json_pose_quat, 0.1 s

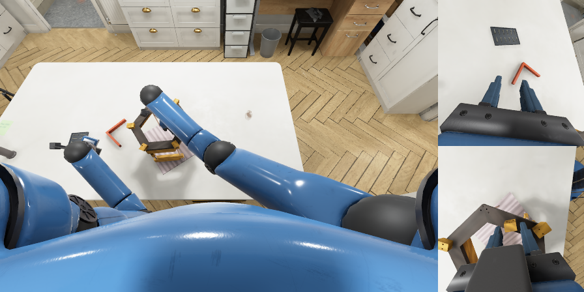R 505 187 220, 2 -17 -98, -99 -10 -1, 40. L 427 562 198, 45 45 -77, 88 -34 32, 40. Base. Head 0 64. Camera 92 0 901, 44 0 -90, 0 -100 0
{"right": {"position": [0.505, 0.187, 0.220], "rotation": [0.056, 0.740, -0.667, 0.066], "gripper": 0.040}, "left": {"position": [0.427, 0.562, 0.198], "rotation": [0.045, -0.746, -0.572, -0.338], "gripper": 0.040}, "base": [0.000, 0.000, 0.000], "head": [0.001, 1.119]}

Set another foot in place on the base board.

{"right": {"position": [0.505, 0.187, 0.218], "rotation": [0.055, 0.740, -0.667, 0.066]}, "head": [0.004, 1.119]}
